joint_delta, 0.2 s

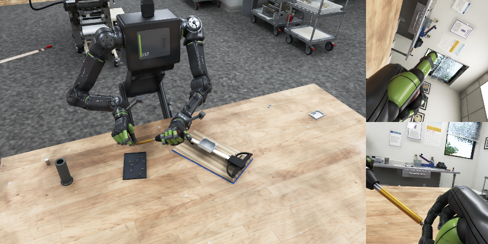R joints 8 37 -25 119 -21 -52 91, 542 -235 107, 71 24 -66, 67 -51 54, 0, tips 18 41 105, 19 53 107, 7 45 63, -10 43 56, -22 42 51. L joints 46 -4 -52 58 59 22 124, 651 -123 252, 30 -54 79, -88 15 44, 0, tips 68 -94 80, 22 -39 75, 5 -33 69, -11 -31 67, -29 -44 75. Torso joints 363. Base. Camera 1404 -378 907, -73 30 -62, 37 93 1

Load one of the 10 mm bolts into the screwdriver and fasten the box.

R502499499500501498498500t500504497i500496498m500500500r500500500l501499501 L499499503502501497497500t497498500i500500496m500499495r500498496l500500498 B500500500
